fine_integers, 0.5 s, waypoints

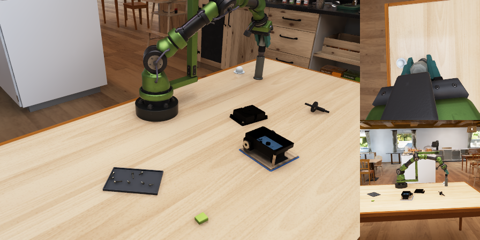R 41 624 178, -7 52 -85, 99 14 0, 35. Camera 875 -647 553, -66 58 -48, 66 75 0
4071,62408,17771,-17585,-20221,-4982,3503

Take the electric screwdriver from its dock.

4122,62300,26201,-17568,-20233,-4994,39
